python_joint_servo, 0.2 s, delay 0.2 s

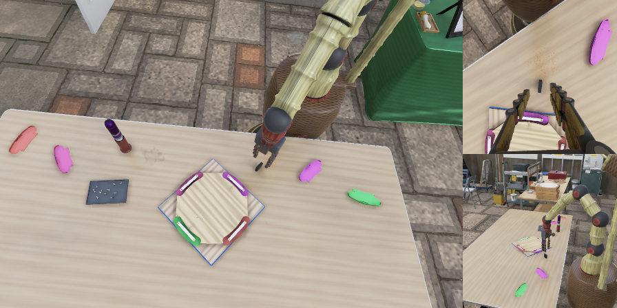R joints 30 0 40 101 1 41 -2, 426 -227 107, -3 4 -100, 50 87 1, 48. Torso joints 142. Base. Camera 851 -392 959, -45 4 -89, -7 99 8
arm.servo_j([0.532, 0.002, 0.693, 1.771, 0.020, 0.720, -0.028])
arm.gripper.move(0.048)
torso.move(0.142)
base.move(0.000, 0.000, 0.000)

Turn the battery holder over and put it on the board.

arm.servo_j([0.609, 0.087, 0.660, 1.703, 0.148, 0.868, 0.031])
